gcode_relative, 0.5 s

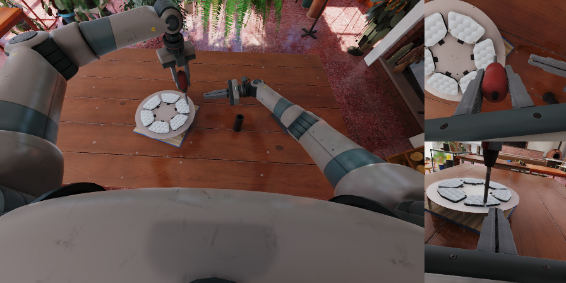R 674 60 95, -9 98 -17, 100 9 0, 2. L 639 158 206, 0 0 -100, 49 -87 0, 36. Base. Camera 120 4 711, 43 2 -90, 5 -100 0

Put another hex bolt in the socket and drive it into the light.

T1 G91 G1 X0.0 Y0.0 Z0.0 A0.0 B0.0 C0.0 S0.0
T2 G91 G1 X26.6 Y-62.0 Z40.7 A0.0 B0.0 C0.0 S0.2
